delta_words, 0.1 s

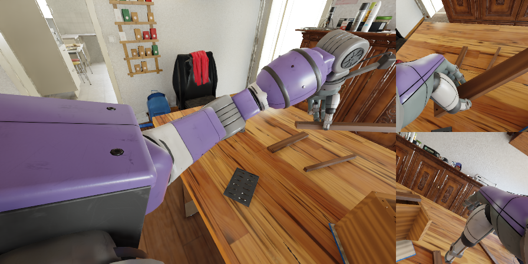R 551 225 -198, 40 85 34, 76 -52 39, 96, tips 15 -12 123, 21 106 124, 4 106 125, -13 107 122. L 386 259 407, 17 94 -31, -35 -23 -91, 30, tips 15 -24 124, 23 -69 125, 6 -69 125, -10 -44 55. Base. Head 63 36. Camera 527, 0 58 81, 100 0 0

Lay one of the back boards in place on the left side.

R right 0 tipaway 0t500500500i500500500m500500500r500500500 L right 32 up 12 near 23 tipaway 9 ccw 7 tipleft 6 close 15t503464486i498521493m499519493
